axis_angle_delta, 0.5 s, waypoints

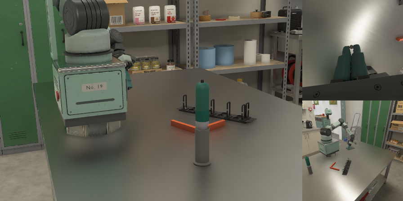R 192 236 79, 13 -59 -80, 63 -57 52, 6. Camera -203 -1332 449, 29 92 -26, 95 -31 -3

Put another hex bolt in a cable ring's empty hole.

position: 7.7 -8.7 1.0; rotation: 0.38 -0.47 -0.80 36.1; gripper: 0.0
